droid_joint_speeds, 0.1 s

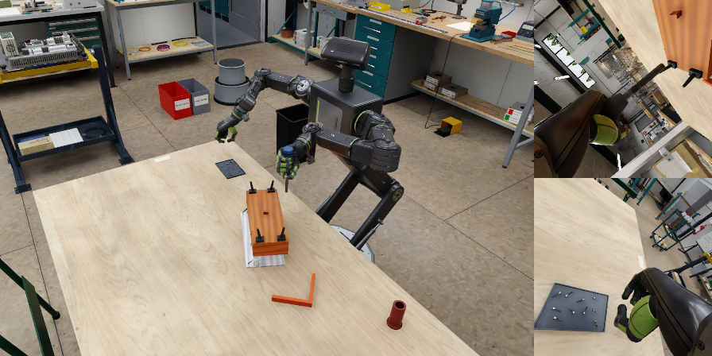R joints 43 83 -51 132 46 -76 75, 405 -360 118, 0 0 -100, 92 -39 0, 2, tips 17 35 106, 18 60 108, 6 43 74, -10 40 66, -21 39 59. L joints 107 50 -102 132 22 -102 5, 499 283 331, 48 87 -12, -85 50 18, 0, tips 15 -44 124, 17 -53 123, 6 -42 79, -10 -38 77, -22 -37 74. Torso joints 358. Base. Camera 1193 1204 1103, -45 -69 -56, -84 54 2

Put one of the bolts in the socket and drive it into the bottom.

[-0.27, -0.36, -0.22, -0.08, -0.71, -0.29, 0.70, 0.98, 0.000, 0.000, 0.000, 0.000, 0.000, 0.000, 0.000, 0.000, 0.000, 0.000, 0.000, 0.000, 0.000, 0.000, 0.000, 0.00, 0.00, 0.00, 0.00, 0.00, 0.00, 0.00, 1.00, 0.000, 0.000, 0.000, 0.000, 0.000, 0.000, 0.000, 0.000, 0.000, 0.000, 0.000, 0.000, 0.000, 0.000, 0.000, 0.000, 0.000, 0.000, 0.00]
